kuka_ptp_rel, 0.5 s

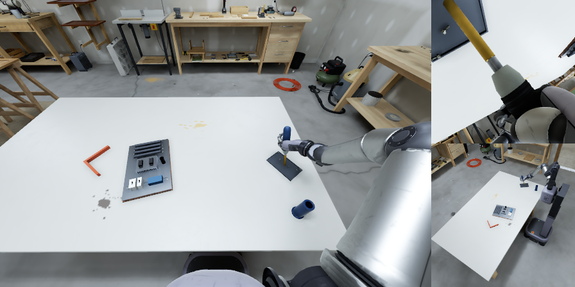R joints 129 35 -12 93 -83 44 -71, 596 -329 898, 95 -18 -25, 6 91 -41, 0, tips 14 55 98, 18 61 105, 4 32 101, -11 49 102. Torso joints 739. Base. Head 0 50. Camera 129 -3 1408, 65 0 -76, 0 -100 0

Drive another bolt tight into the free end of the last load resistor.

PTP_REL {A1 -2.52, A2 -5.78, A3 -4.81, A4 -5.18, A5 -16.73, A6 9.42, A7 5.16}
